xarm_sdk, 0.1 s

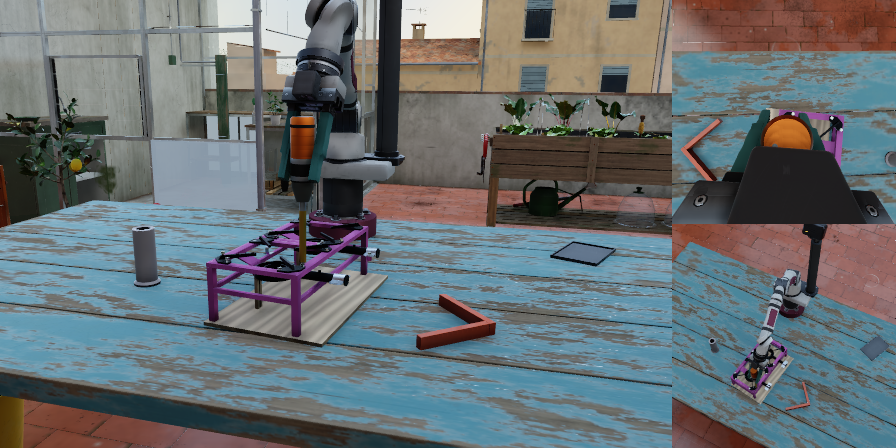R 598 89 244, 43 -5 -90, -11 -99 1, 34. Camera 1343 339 364, -94 -25 -24, -26 97 1
arm.set_servo_cartesian([598.1, 88.7, 244.0, 179.6, -25.9, -6.0])
arm.set_gripper_position(366)

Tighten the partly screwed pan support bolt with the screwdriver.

arm.set_servo_cartesian([597.1, 88.2, 242.5, 179.6, -25.9, -6.0])
arm.set_gripper_position(1)
